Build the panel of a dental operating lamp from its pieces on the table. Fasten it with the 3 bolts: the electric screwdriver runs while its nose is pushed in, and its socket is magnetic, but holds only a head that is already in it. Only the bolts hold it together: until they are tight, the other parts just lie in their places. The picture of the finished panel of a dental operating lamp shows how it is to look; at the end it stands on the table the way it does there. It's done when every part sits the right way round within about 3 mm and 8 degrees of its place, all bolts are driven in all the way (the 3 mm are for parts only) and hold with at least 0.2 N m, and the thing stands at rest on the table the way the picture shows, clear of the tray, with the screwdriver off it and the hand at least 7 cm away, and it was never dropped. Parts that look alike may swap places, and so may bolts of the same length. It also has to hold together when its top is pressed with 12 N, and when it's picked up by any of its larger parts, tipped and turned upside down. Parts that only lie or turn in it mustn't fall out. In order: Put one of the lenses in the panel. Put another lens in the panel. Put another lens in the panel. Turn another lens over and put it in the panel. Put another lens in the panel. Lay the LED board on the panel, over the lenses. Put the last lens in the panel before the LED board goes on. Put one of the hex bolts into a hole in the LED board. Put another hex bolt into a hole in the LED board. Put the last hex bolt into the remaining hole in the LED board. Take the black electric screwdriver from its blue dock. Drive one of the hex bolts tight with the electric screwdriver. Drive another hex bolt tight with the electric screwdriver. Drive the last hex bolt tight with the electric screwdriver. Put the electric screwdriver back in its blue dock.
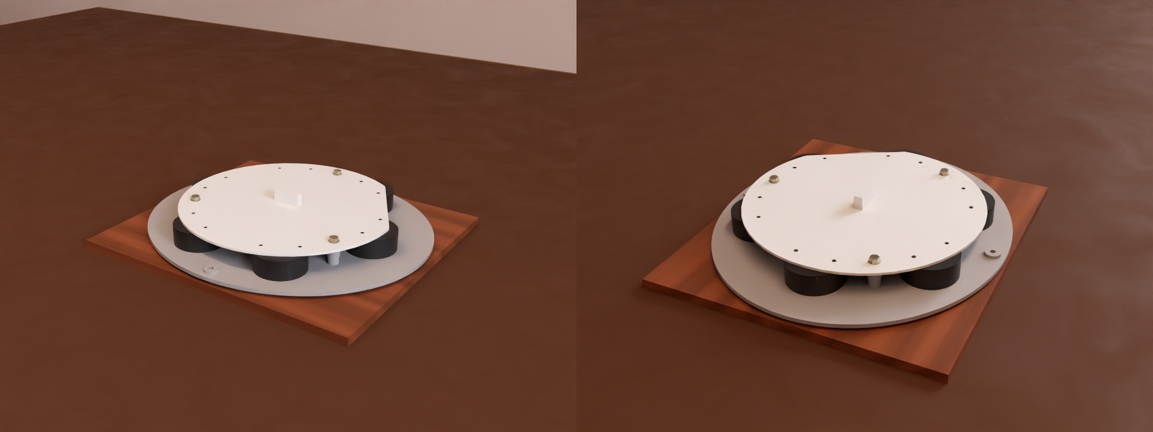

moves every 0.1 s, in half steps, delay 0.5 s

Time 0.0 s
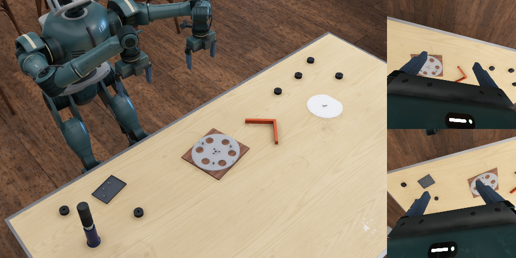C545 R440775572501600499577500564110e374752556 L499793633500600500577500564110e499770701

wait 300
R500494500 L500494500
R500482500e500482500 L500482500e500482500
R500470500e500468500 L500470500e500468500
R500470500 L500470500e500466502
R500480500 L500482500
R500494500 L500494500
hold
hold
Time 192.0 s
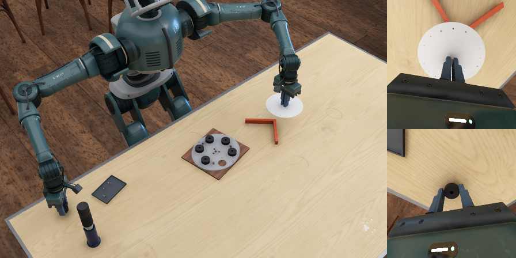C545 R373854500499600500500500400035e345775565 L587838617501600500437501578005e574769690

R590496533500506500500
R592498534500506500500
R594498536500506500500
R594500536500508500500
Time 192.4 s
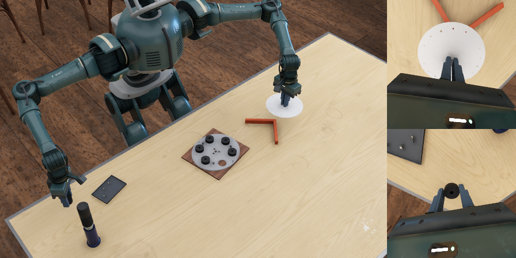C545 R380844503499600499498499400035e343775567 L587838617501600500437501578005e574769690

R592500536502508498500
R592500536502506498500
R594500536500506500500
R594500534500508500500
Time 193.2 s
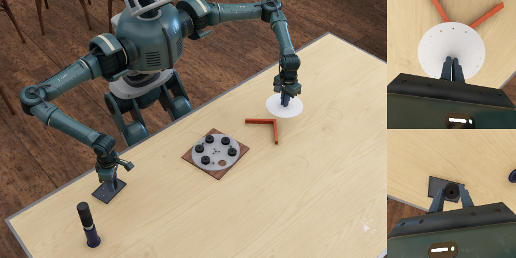C545 R420843518499600500488500401035e355770553 L587838617501600500437501578005e574769690

R594500534500508500500e589486464
R596500536500506498500 Le500504500
R596498536500506500500
R594500536500508500500
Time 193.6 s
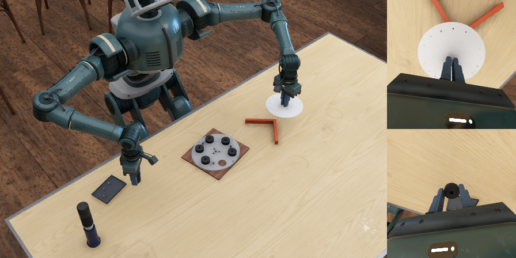C545 R440844525499600500483499401035e369767542 L587838617501600500437501578005e574769690

R592502534500508498500
R596500536500506498500
R594500536500506500500
R596498536500508498500
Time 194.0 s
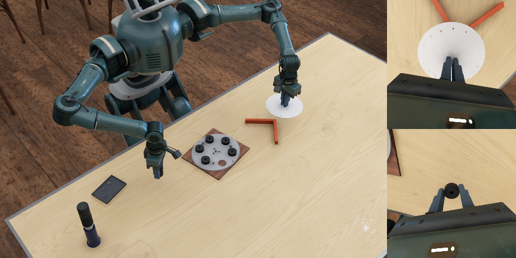C545 R461843533499600500477499403035e388764534 L587838617501600500437501578005e574770690

R592500534500508498500
R592500534500506500500
R592500534500506500500
R588504533500506498500
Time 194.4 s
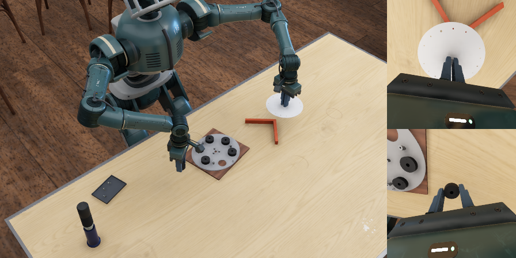C545 R479844540499600500473499404035e409764531 L587838617501600500437501578005e574769690

R577510528500506498500
R559516522
R540522514500502498500
R519524506
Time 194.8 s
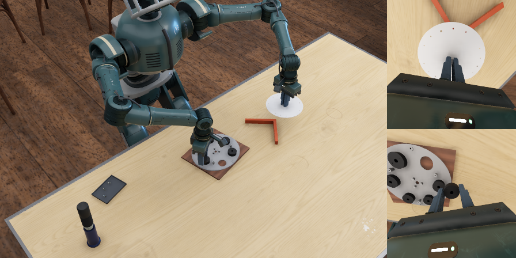C545 R503844548498600500467499406035e430766534 L587838617501600500437501578005e574769690

R506520501
R502514500
hold
hold
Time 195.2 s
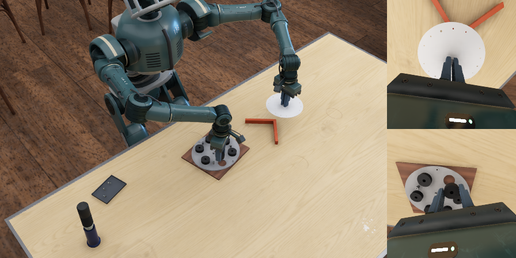C545 R518846554499600500464500407035e447770541 L587838617501600500437501578005e574769690

hold
hold
hold
hold
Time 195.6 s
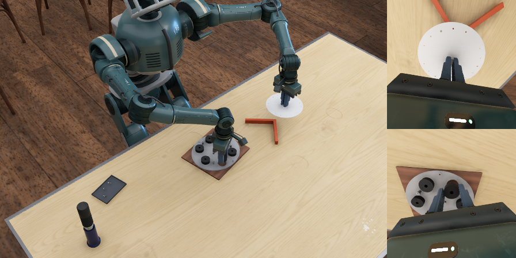C545 R520850555499600500463500407035e449773542 L587838617501600500437501578005e574769690

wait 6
R498504500
R498508500
R500514498
R500520498500502502500
R498522500
R500516500500500500500
R500510500
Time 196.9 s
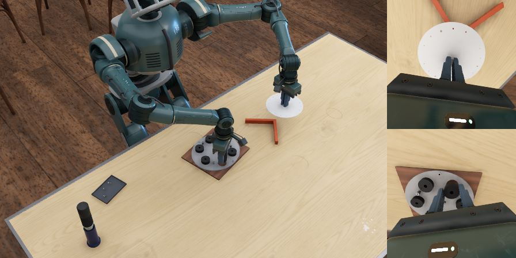C545 R520851554499600500463500407035e449773542 L587838617501600500437501578005e574769690

R500506500
R500504500
hold
hold
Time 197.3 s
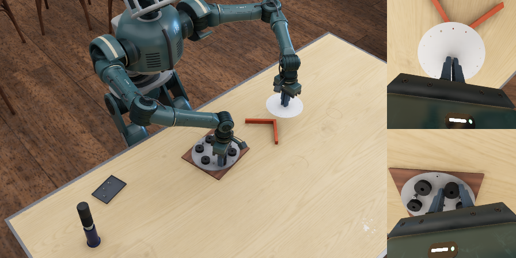C545 R519855554498600500462500407035e450775543 L587838617501600500437501578005e574769690

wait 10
R500502500500500500515
R500502500500500500507
hold
hold
hold
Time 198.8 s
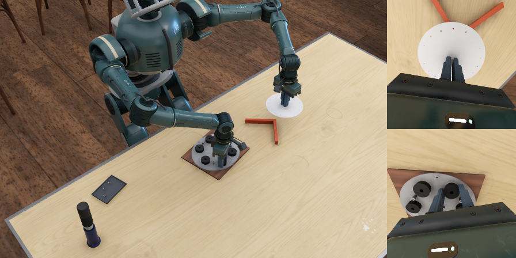C545 R519856554499600500463500407035e450776543 L587838617501600500437501578005e574769690

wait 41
R500496500 L496500496
R500488500 L487500491
R496474498 L472502483500498500500
R492460497 L455502473500496500500
R479456494e478464486 L439502460500494500500
R459460488 L428504451500494500500
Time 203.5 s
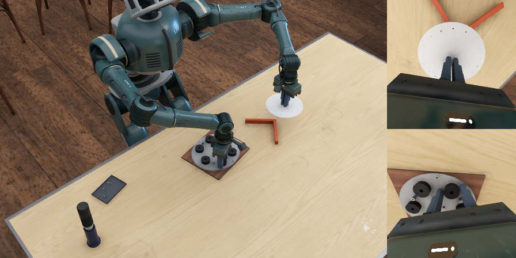C545 R519856554499600500463500407042e450776543 L587838617501600500437501578005e574769690

R437474479 L422506448500494500500
R419488473 L422508448500494500500
R406494472500500500484 L422506448500494502500
R402496470 L420504448500494502500
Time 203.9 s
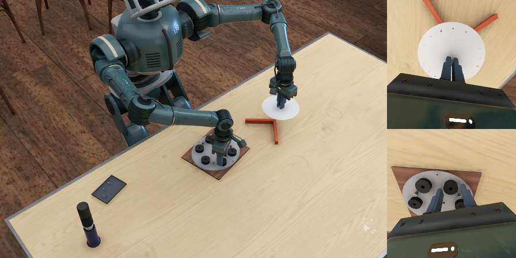C545 R519851554499600500463500407042e448773542 L581839613501600500436501577005e574769687

R400498468 L418504448500494500500
R400496468 L420504450500494500500
R400496468 L418504450498494500500
R402498470 L420502450498494500500
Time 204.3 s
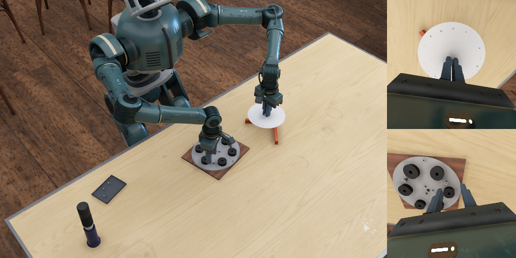C545 R508845551499600500463500407042e436766536 L566840603501600500433501574005e574769675

R400496468 L420502448500494500500
R400496468e401494517 L420504448500494500500e464502425
R400498470 L420506450500494502500
R400498470 L425506454500494502500
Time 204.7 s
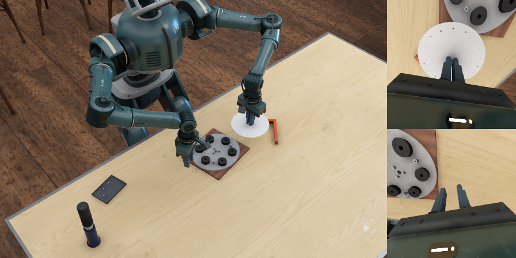C545 R487844544500600500463500407026e413765531 L549841592501600501429500571005e571771660

R400498468 L437512460498494500500
R400496466 L452520469498496500500
R402496468 L470528479
R402498468 L485530490
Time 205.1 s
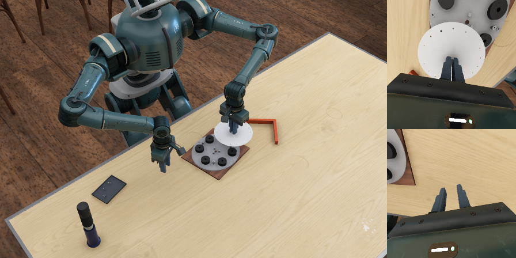C545 R462843536500600500463500407026e390764533 L529842579501600500426501567005e565772644

R402498468e428524560 L496526496
R402496468 L500518498e498506496
R406498472 L500510500
R415498473
